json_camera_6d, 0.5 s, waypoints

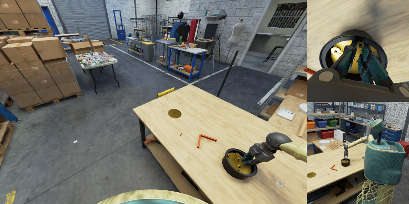R 592 375 686, -14 78 61, -6 61 -79, 14. Base. Camera 801, 0 -79 -61
{"arm": {"position": [0.592, 0.375, 0.686], "rotation": [0.989, 0.143, 0.040, -0.057, 0.613, -0.788], "gripper": 0.014}, "base": [0.000, 0.000, 0.000]}

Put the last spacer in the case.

{"arm": {"position": [0.592, 0.375, 0.686], "rotation": [0.989, 0.143, 0.040, -0.057, 0.614, -0.788], "gripper": 0.029}, "base": [0.000, 0.000, 0.000]}
